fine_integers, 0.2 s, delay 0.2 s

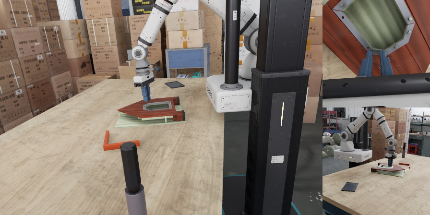R 102 515 73, -2 -5 -100, -89 46 0, 14. Base. Camera -1004 390 427, 94 5 -34, 2 -100 -8
10216,51502,7321,16093,-26422,471,1405,0,0,0

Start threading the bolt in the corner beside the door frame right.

9938,51948,6468,19255,-24789,107,1405,-9,3,0
